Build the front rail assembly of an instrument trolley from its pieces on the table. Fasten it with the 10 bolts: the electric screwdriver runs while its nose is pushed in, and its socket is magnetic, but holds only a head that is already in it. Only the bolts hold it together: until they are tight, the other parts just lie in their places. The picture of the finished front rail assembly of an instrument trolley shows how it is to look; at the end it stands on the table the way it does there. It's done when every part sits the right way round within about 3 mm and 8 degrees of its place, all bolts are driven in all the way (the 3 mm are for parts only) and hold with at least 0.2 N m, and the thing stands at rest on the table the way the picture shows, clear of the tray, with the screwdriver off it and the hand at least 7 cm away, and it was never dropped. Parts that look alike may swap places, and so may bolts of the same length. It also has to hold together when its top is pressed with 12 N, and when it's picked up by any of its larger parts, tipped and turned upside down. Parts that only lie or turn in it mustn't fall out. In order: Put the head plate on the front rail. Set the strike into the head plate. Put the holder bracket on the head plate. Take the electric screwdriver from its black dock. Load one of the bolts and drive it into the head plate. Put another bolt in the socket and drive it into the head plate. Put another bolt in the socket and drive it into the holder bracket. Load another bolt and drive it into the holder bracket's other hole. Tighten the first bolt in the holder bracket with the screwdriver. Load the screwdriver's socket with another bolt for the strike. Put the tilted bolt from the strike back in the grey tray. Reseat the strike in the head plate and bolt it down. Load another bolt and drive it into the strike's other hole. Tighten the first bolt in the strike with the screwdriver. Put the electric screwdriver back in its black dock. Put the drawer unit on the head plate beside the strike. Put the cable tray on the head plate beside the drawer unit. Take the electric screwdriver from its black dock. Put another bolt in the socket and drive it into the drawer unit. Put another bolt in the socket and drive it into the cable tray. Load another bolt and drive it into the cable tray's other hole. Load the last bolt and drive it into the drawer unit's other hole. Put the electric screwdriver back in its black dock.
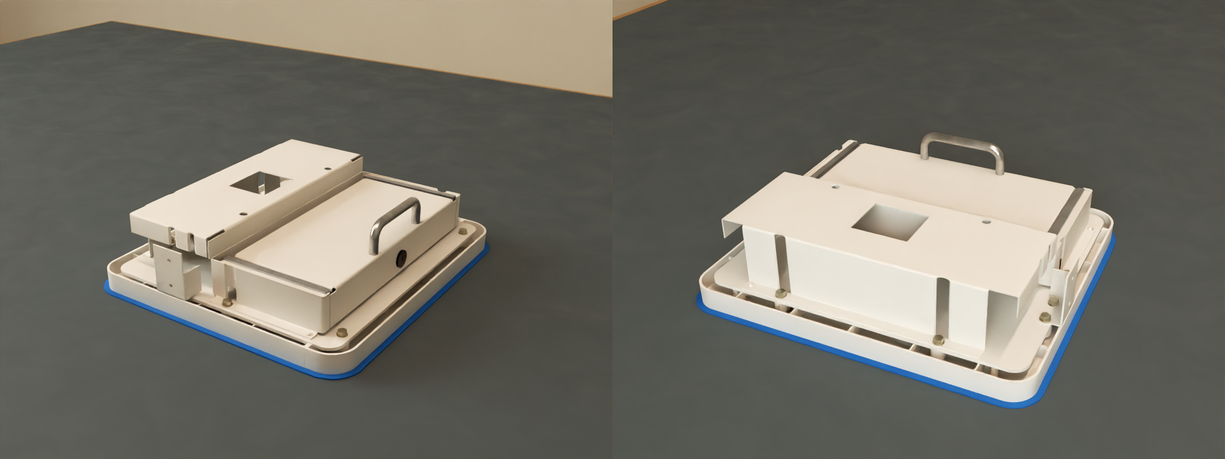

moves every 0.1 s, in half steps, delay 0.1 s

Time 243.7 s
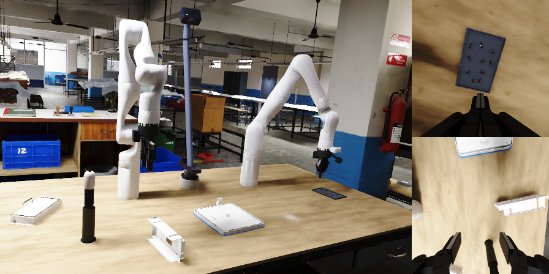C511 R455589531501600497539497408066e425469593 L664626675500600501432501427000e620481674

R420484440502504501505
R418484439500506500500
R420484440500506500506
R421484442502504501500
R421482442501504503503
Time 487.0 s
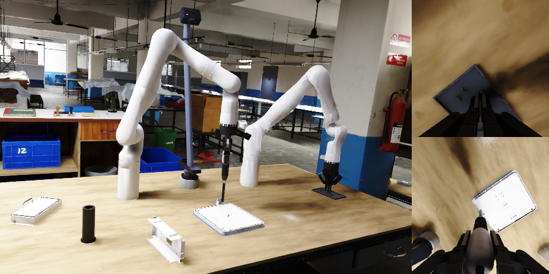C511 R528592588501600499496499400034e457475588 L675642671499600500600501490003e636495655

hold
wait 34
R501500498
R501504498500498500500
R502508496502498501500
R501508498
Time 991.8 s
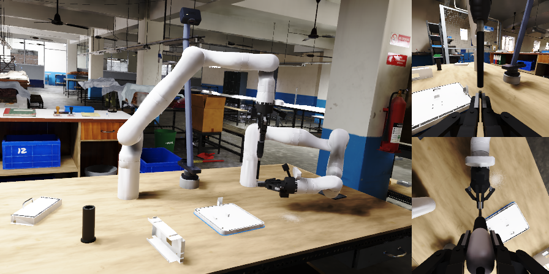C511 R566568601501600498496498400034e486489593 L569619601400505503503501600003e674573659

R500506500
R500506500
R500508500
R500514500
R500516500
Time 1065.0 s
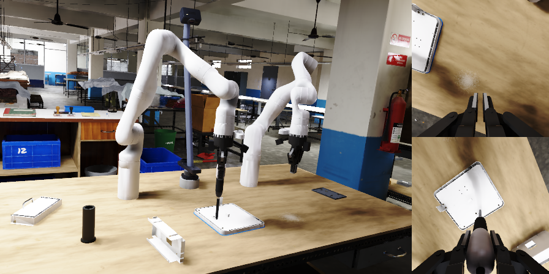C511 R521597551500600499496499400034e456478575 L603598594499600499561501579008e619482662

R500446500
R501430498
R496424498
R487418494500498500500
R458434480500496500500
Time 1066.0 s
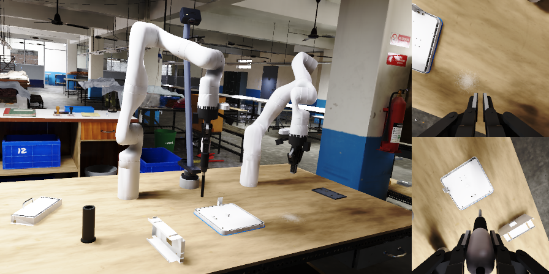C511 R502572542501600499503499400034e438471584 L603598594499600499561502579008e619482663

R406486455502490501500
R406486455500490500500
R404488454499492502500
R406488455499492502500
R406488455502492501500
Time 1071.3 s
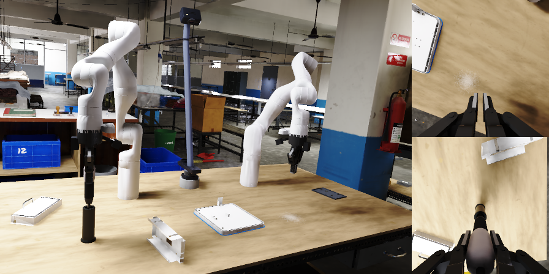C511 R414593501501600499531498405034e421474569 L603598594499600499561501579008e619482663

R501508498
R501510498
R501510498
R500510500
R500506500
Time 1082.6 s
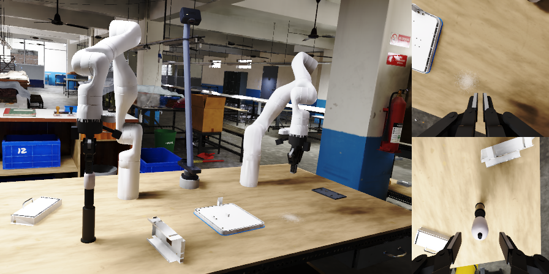C511 R414583501501600498531498405064e422473573 L603598594499600499561501579008e619482662

R462462520502530501492
R442500530503544499500
R435526533501550498496
R433544534500552500500
R431544534500552500495
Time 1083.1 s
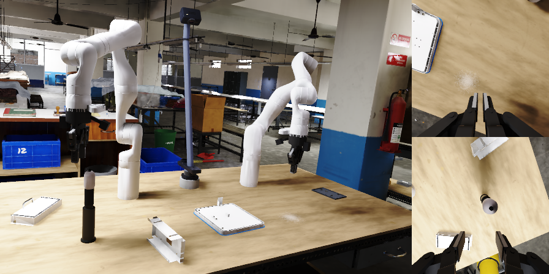C511 R402580507501600499497499400052e421472579 L603598594499600499561502579008e619482663

R431544534500554500500
R431546534500552500495
R433546534500552500500
R431544534500552500495
R432544532499552502500
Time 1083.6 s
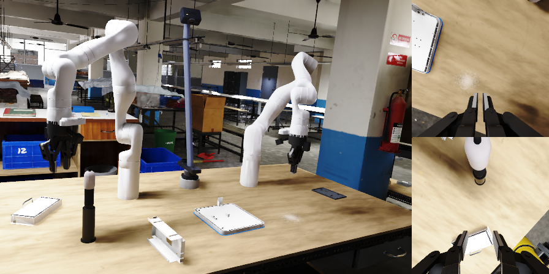C511 R384592517500600499450499413039e417472576 L603598594499600499561502579008e619482663

R431544534499552502495
R433542534499552502500
R432544536500552500495
R433544534500552500500
R431544534500552500495
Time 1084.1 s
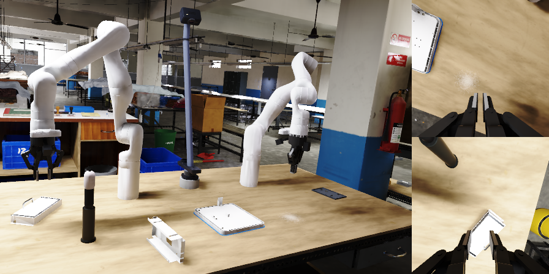C511 R365604526500600499415499447031e411475569 L603598594499600499561502579008e619482663

R432544532499552502500
R431544534499552502495
R433544534500552500500
R434544533500552500500
R451548523499538502500
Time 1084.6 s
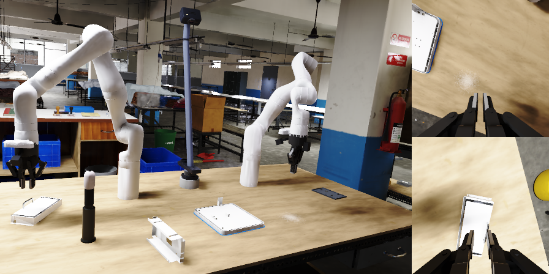C511 R347616535500600500400500494022e400481560 L603598594499600499561502579008e619482663

R473550514499520502500
R493536506
R499514502500502500500
R498500499
hold
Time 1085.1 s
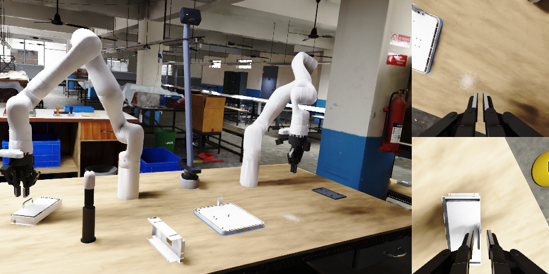C511 R342625538499600500400499509022e392486554 L603598594499600499561502579008e619482662

hold
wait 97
R500504500
R504516502
R505528503
R506534501
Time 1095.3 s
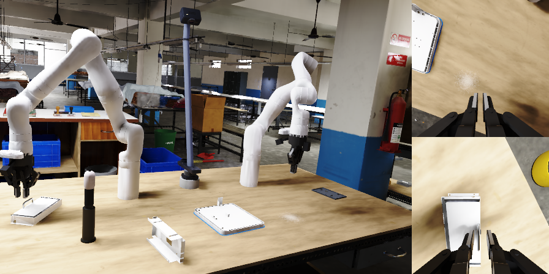C511 R342626538499600500400499508022e392487554 L603598594499600499561501579008e619482663

R506534501
R505534503
R500526500
R501518498
R500512500499500502478
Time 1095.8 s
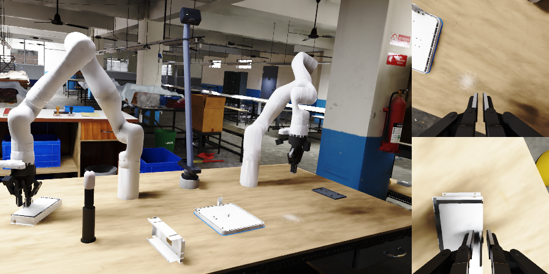C511 R343634538499600500400499508022e387491550 L603598594499600499561501579008e619482663

hold
hold
hold
hold
hold
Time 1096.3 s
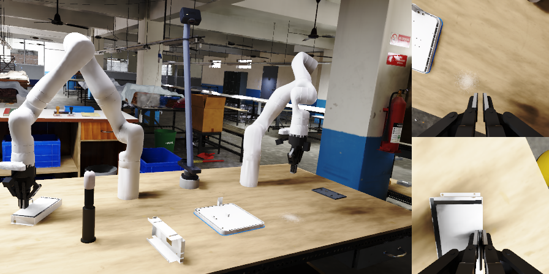C511 R343635538499600500400499508005e387491550 L603598594499600499561502579008e619482663

hold
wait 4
Re481498517
hold
hold
hold
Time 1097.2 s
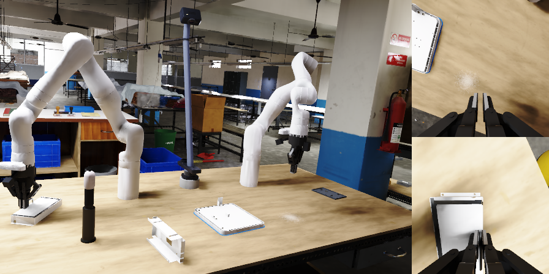C511 R343635538499600500400499508005e385490553 L603598594499600499561502579008e619482663

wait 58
R500504500
R499486502
R499460502
R499426497
R500404496
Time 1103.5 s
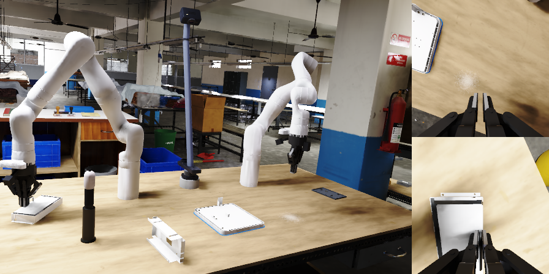C511 R343632538498600499400498508005e387488555 L603598594499600499561501579008e619482663

R501394498
R498392499
R498394499
R500392500
R500392500
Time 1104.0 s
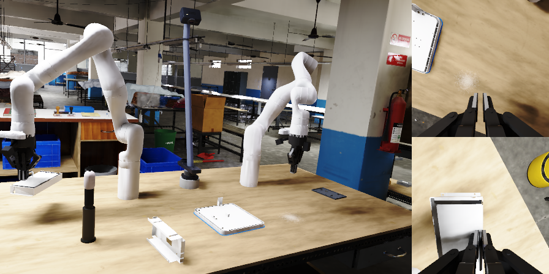C511 R343606538498600499400498508005e400478566 L603598594499600499561501579008e619482662

R500392500
R500394500
R499394502
R505396498
R516398494503498499500
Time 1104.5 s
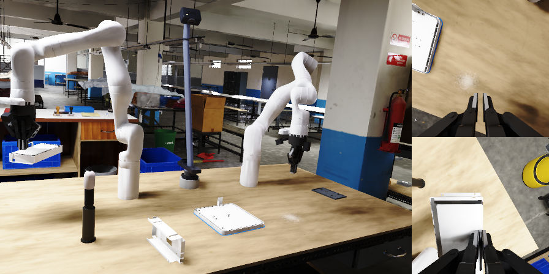C511 R343578538498600499400498508005e408473577 L603598594499600499561501579008e619482663

R541410488501494498500
R567430481501492498500
R586456477503492499500
R598478476503490499500
R603492478501490498500
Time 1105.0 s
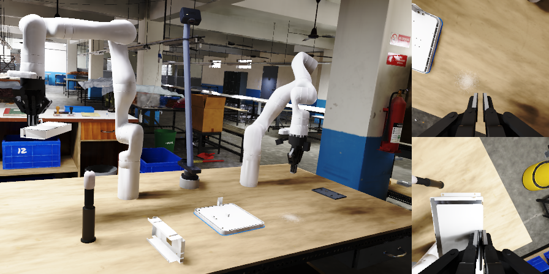C511 R356557534498600500400498504005e416470586 L603598594499600499561501579008e619482662

R601496479500490500500
R601496479501488498500
R603496483501488498500
R604496487501490498500
R607498489501490498500
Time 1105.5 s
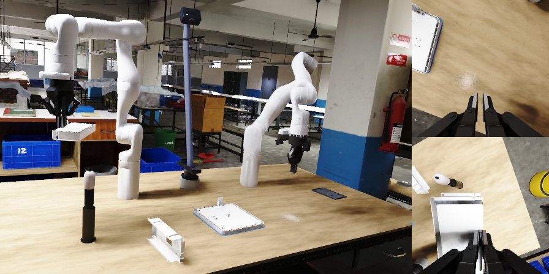C511 R381556529498600500400498495005e422469597 L603598594499600499561501579008e619482662

R606498491503488499500
R606496495503488499500
R604496496501490498500
R605496499501490498500
R606498502501488498500
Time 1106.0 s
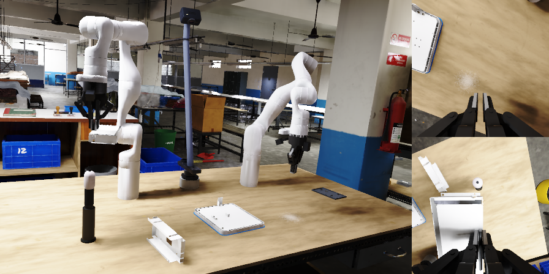C511 R412556527498600501401498484005e423469604 L603598594499600499561501579008e619482662

R606498502501488498500
R605498503501490498500
R606498506501490498500
R604498510501488498500
R603496511501488498500
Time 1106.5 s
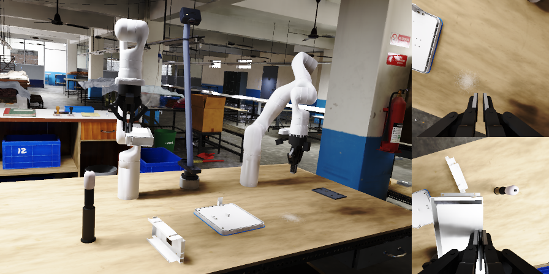C511 R440556527498600501403498475005e423469603 L603598594499600499561501579008e619482662

R602498513503490499500
R603500516503490499500
R602500518501488498500
R603500520501488498500
R602500522501490498500
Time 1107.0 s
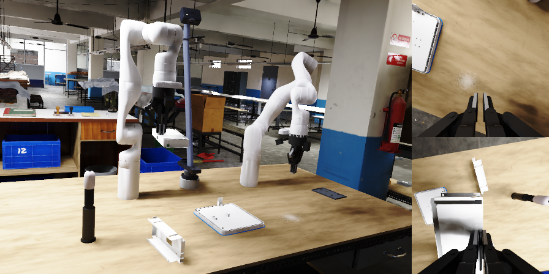C511 R468556531498600501406498465005e426469596 L603598594499600499561501579008e619482662

R602500524503490499500
R601498526501490498500
R600500528501490498500
R598500531501488498500
R597502533503490499500
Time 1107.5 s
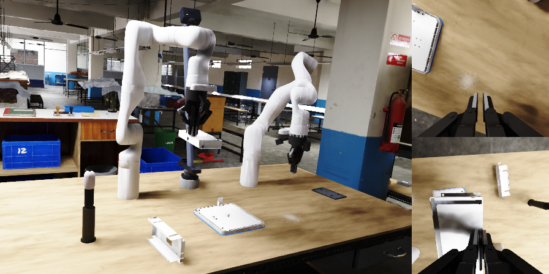C511 R496556537498600501410499457005e435471585 L603598594499600499561501579008e619482662

R595516534503490499500
R585536531501492498500
R566562525501492498500
R542582514
R520598505
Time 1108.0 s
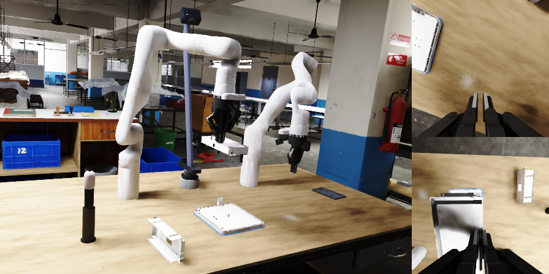C511 R519564545498600501414499449005e449475577 L603598594499600499561501579008e619482662

R504600502
R496600498
R495602496
R499600497
R498602499
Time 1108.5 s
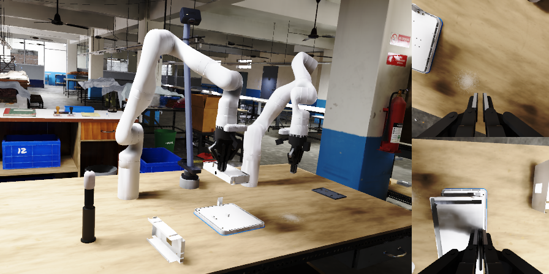C511 R522592546498600502414499449005e456479571 L603598594499600499561502579008e619482663

R497602501
R496602500
R497586501e534530465
R499566502
R500548500
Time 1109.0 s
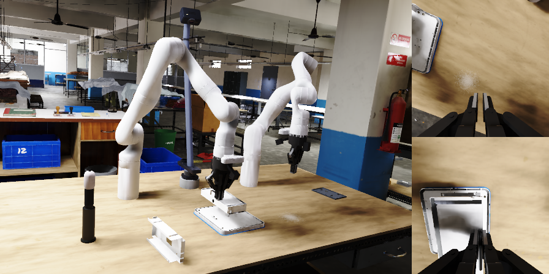C511 R522619546498600502414499449005e466486563 L603598594499600499561502579008e619482663

R498538499
R496522498
R500506500
hold
hold
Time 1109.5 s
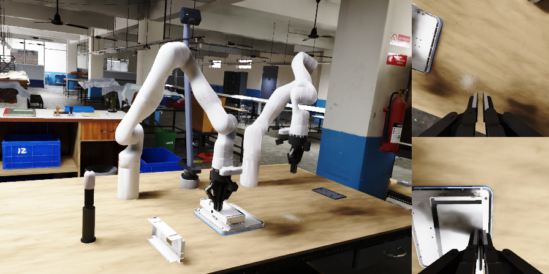C511 R522628546498600502414499449005e470490560 L603598594499600499561501579008e619482663

hold
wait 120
R498500499501500498500
R499506497498500495500
R499510497496502494500
R501508498
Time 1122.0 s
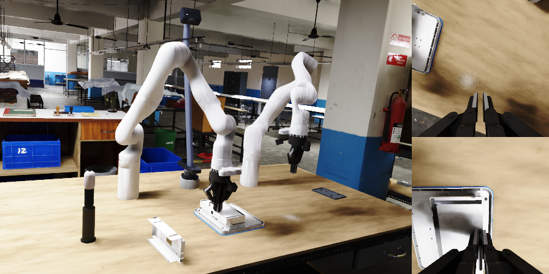C511 R521629546501600500414501449005e470489560 L603598594499600499561501579008e619482663

hold
R500500500
hold
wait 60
R499498502
hold
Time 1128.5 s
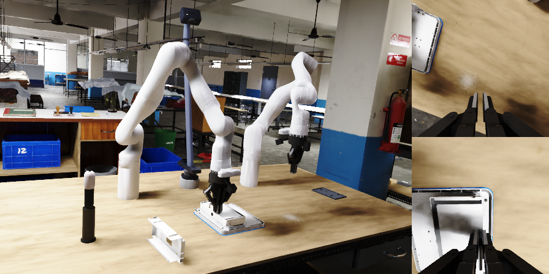C511 R521630546501600499414501450005e471490560 L603598594499600499561501579008e619482663

R501498503
R502500501499500502500
R502502501
R500504500
R498504499
